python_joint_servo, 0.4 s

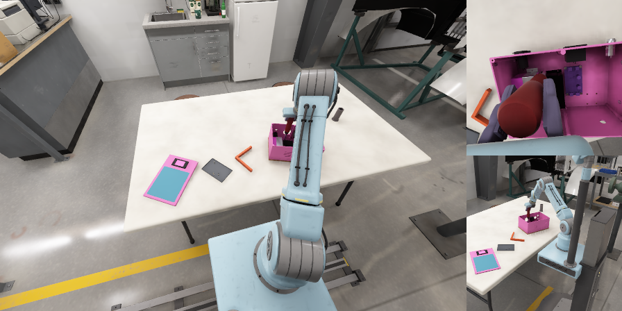R joints 24 52 -13 81 26 34 129, 651 -340 961, 39 -11 -91, -28 -96 -1, 34. Torso joints 586. Base. Camera 14 166 1568, 61 -16 -78, -25 -97 0
arm.servo_j([0.422, 0.903, -0.231, 1.405, 0.460, 0.600, 2.254])
arm.gripper.move(0.034)
torso.move(0.586)
base.move(0.000, 0.000, 0.000)

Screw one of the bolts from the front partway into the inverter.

arm.servo_j([0.408, 0.895, -0.235, 1.425, 0.468, 0.576, 2.262])
arm.gripper.move(0.000)
